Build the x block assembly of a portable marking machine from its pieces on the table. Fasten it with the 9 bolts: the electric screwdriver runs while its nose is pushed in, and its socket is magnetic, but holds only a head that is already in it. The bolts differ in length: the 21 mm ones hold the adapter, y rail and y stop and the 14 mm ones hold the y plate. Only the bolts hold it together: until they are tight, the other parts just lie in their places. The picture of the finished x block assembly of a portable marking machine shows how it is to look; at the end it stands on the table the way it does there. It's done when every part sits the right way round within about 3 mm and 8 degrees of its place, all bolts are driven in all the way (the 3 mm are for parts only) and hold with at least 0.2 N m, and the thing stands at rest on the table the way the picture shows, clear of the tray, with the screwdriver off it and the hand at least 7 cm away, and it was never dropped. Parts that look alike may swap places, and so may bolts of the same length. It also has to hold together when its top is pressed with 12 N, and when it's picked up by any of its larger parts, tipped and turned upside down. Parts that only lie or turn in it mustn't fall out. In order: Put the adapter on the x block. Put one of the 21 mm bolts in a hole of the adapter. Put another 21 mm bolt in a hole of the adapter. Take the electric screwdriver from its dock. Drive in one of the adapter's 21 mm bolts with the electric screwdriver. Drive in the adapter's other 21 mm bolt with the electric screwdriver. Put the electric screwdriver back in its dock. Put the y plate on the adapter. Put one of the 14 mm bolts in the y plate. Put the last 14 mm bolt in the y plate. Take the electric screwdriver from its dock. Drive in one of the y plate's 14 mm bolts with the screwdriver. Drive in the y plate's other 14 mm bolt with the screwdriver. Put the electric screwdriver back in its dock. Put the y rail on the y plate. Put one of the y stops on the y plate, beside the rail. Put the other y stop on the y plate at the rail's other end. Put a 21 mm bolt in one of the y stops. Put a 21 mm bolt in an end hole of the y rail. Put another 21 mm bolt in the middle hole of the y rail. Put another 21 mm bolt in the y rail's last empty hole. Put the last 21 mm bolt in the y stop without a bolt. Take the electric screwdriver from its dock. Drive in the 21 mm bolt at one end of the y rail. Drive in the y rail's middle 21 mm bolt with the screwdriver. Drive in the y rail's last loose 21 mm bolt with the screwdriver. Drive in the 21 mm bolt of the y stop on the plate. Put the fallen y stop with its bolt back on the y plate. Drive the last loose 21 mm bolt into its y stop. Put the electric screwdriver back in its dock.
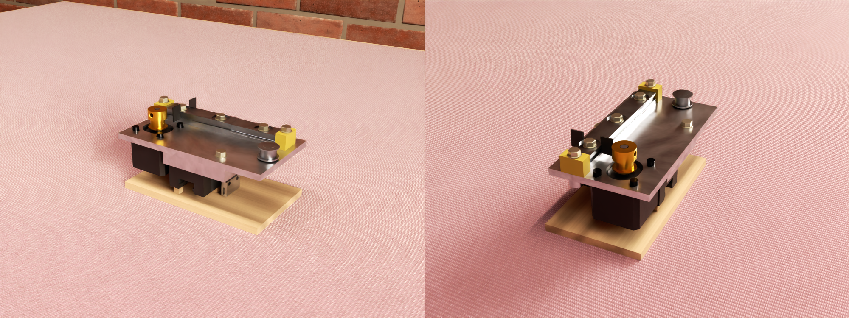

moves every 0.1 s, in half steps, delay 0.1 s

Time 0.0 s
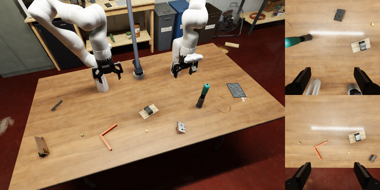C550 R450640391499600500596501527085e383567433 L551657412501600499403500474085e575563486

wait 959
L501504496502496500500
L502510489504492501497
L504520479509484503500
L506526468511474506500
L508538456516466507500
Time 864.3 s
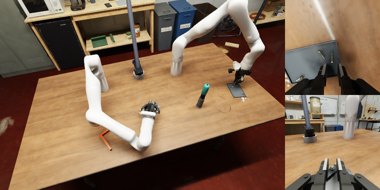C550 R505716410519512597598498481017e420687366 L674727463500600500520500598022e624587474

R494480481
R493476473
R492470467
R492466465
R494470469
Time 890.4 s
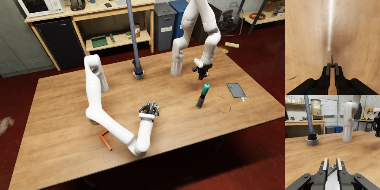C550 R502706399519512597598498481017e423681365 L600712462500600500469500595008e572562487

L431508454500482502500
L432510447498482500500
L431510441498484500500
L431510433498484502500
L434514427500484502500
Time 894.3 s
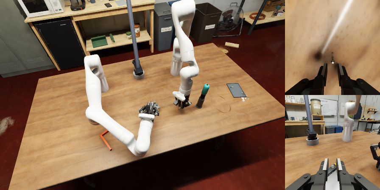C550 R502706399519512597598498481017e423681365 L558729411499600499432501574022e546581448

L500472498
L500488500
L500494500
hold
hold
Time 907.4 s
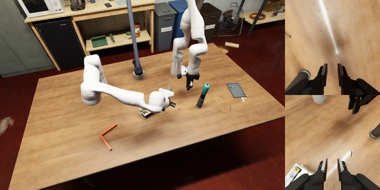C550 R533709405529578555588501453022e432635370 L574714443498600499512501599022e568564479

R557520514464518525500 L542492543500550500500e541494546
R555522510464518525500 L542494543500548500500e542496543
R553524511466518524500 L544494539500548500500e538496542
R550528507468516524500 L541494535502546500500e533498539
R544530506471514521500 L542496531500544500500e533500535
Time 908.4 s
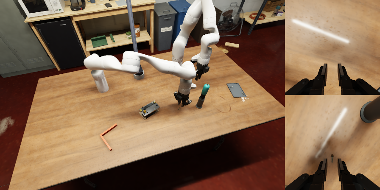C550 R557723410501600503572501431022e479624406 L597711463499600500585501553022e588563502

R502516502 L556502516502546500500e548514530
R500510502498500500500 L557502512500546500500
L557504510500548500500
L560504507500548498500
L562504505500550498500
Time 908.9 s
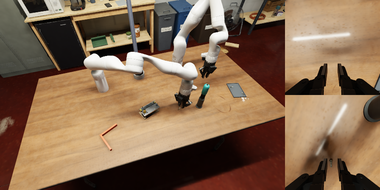C550 R557727410499600500571501430022e482627408 L612711467499600500599501511022e601566511

L563504503500550500500
L565506500502552500500
L566510496500552500500e564536527
L568512492500554500500
L569514490500554498500
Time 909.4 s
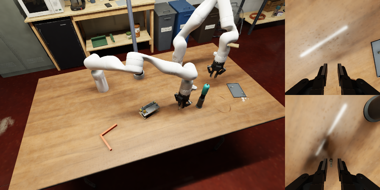C550 R557727410499600500572501430022e482627408 L629713468499600500593501464022e615574518

L569514486500552498500
L569514486502550500500
L568512484502548500500e561552511
L569516479500548500500
L572520473500550498500
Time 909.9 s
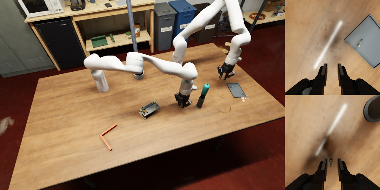C550 R557727410499600500572501430022e482627408 L648716465500600501566501425022e632586523

L570526471500548498500
L560530473500540500500
L547532479502528500500
L530530484500518498500
L515526491500510498500
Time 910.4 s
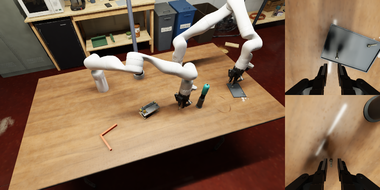C550 R557727410499600500572501430022e482627408 L665723459500600501533501406022e646601522

L506520499
L499510496
hold
L500500500
hold
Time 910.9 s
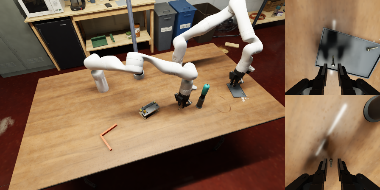C550 R557727410499600500572501430022e482627408 L667728457500600501529501404022e648604521

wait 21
R500502500500500500496
R498506502
R498510502
R498516502500502500506
R498516502
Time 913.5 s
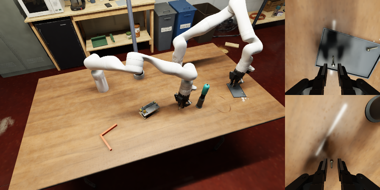C550 R557728410499600500572501430022e482627408 L667728458500600501529500404022e648604521

R496516503
R498512500
R500510498
R500510500
hold
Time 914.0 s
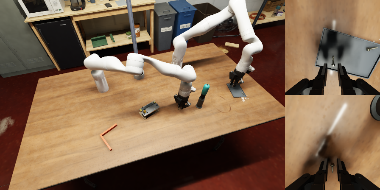C550 R557732411499600500571501429018e483629408 L667728458500600501529500404022e648604521

R500504502
hold
R500504502500500500482
hold
hold
hold
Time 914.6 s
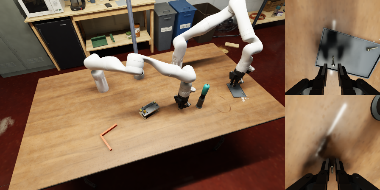C550 R557732411499600500571501429008e483629408 L667727458500600501529500404022e648604521

hold
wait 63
R498500500
R498494500
R496482499502498498500
R493470497503498495500
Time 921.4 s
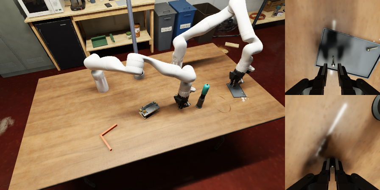C550 R557732411499600500571501430008e482629408 L667728458500600501529500404022e648604521

R483460497509496492500
R471458499516492487500
R456454494523486480500
R442452492530482474500
R432456494537480471500
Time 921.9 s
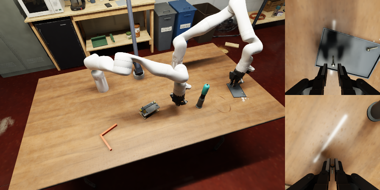C550 R549721410511599513577500436008e469620398 L667728458500600501529500404022e648604521

R428458497543478470500e355536394
R424460497545478469500
R420462496548478471500
R418466494550482471500
R414472495552486472500e373622438
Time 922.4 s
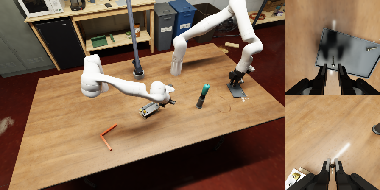C550 R530710409529581551588499452008e433628373 L667728458500600501529500404022e648604521

R412474496554490472500
R412476496556494472500
R415482493554496472500
R421494490552498472500
R432504492546498475500
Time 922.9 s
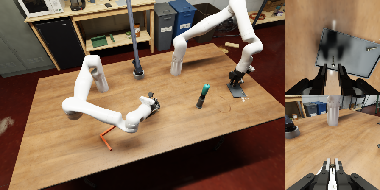C550 R507704407541540582590498456008e401659362 L667728458500600501529500404022e648604521

R440514495537498481500
R459520499526498487500
R475524498517498493500
R490524500
R495522497e503524506
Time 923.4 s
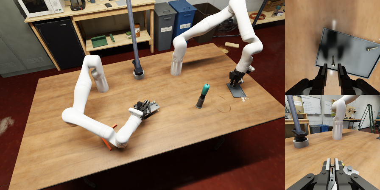C550 R496709405544513589590498456008e389684365 L667728458500600501529500404022e648604521

R500516498
R502510500
hold
hold
hold
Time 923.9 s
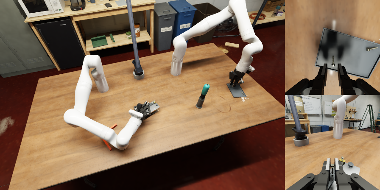C550 R496711405543513589590498457008e390687365 L667728458500600501529500404022e648604521

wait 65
R500502500
R500504500
R500506500
R500506500
R500506500
R500506500
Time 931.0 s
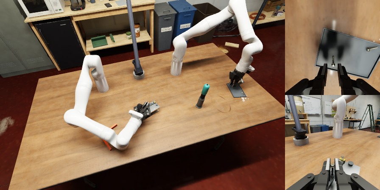C550 R496713405543513589590498457008e390688365 L667728458500600501529500404022e648604521

hold
hold
R502502498
hold
hold
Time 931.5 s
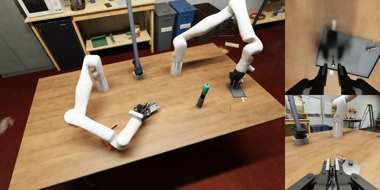C550 R496713405543513589590498457008e390688366 L667728458500600501529500404022e648604521

hold
R500502502
hold
R502504500
R500504498
hold
R496506501
R496506503
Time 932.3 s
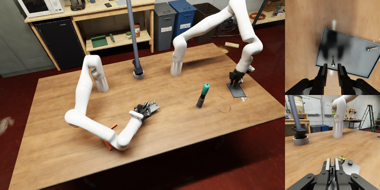C550 R496713405543512589590498457008e391689366 L667727458500600501529500404022e648604521

R496506503
hold
R500500500
R502502500
hold
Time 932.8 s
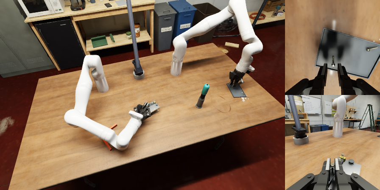C550 R496714405543513589590498457008e390689366 L667728458500600501529500404022e648604521

hold
R500500500
hold
hold
hold
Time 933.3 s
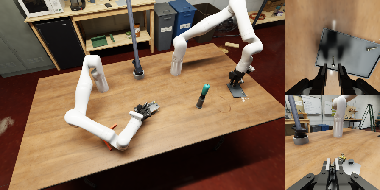C550 R496715405543513589590498457008e390689366 L667728458500600501529500404022e648604521

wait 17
R500500500500500500515
R500500500500500500509
hold
hold
hold
hold
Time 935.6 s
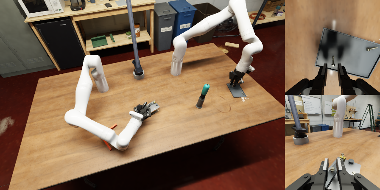C550 R496715405543513589590498457017e390689366 L667728458500600501529500404022e648604521

hold
R500498498
R499494496
R497490492
R491484485
R488478478
R485472472
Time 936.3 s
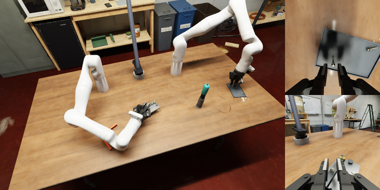C550 R495713403543513589590498457017e390688365 L667728458500600501529500404022e648604521

R484466468
R486468466
R488476476
R492488487500500500500
hold
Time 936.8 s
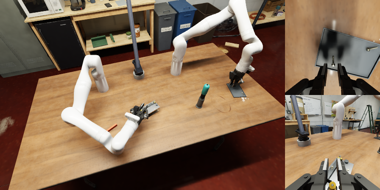C550 R491705396543513589590498456017e389682364 L667728458500600501529500404022e648604521

hold
hold
hold
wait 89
L500500500500500500493
L502504500
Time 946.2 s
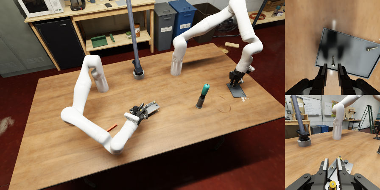C550 R491704395544513589590498456017e389682364 L667728458500600501529500404022e648604521

L502506500
L502510500
L504512499
L504514499500498500500
L502512500
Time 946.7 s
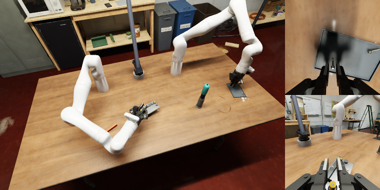C550 R491704395544513589590498456017e389682364 L667730458500600501529500404015e649605520

L500510498
L500510498
L500508498
hold
hold
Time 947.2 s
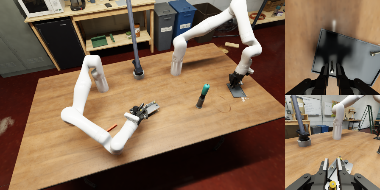C550 R491704395544513589590498456017e389682364 L668732457500600501530500405015e650607519

L500500500500500500492
L500500500500500500492
L500500500500500500492
L500502500500500500493
L500496500
hold
